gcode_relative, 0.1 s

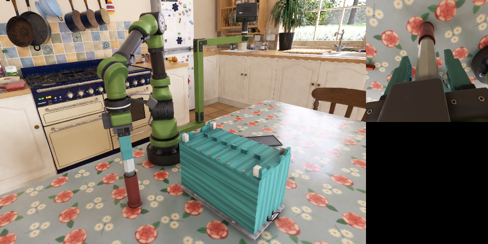R 176 -234 195, 0 0 -100, -96 28 0, 56. Camera 718 -415 500, -75 53 -39, 59 80 -5

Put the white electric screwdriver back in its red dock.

G91 G1 X-0.1 Y0.5 Z16.7
